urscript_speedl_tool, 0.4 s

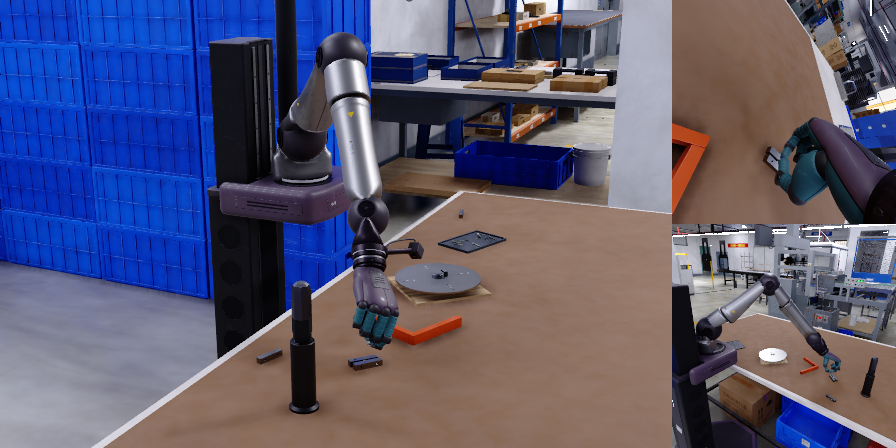R 49 653 1423, -29 95 -12, 38 0 -92, 0, tips 18 39 106, 19 52 108, 6 44 70, -10 41 62, -21 40 56. Base. Camera 682, 0 29 96, 100 1 0

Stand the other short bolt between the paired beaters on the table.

speedl(in_tool([0.025, 0.011, 0.033, 0.00, 0.00, 0.00]), a=5)
rq_move(255)
set_thumb([0.000, 0.000, 0.000])
set_index([0.000, 0.000, 0.000])
set_middle([0.000, 0.000, 0.000])
set_ring([0.000, 0.000, 0.000])
set_little([0.000, 0.000, 0.000])
set_base([0.000, 0.000, 0.000])
